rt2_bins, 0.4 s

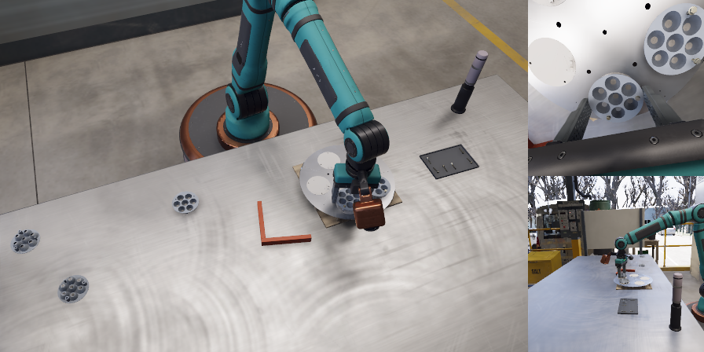R 660 308 54, 0 -2 -100, -1 100 -2, 74. Base. Camera 1384 87 1046, -63 -1 -78, -2 100 0

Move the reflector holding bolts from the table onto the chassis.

0 128 128 124 128 128 128 97 128 128 128
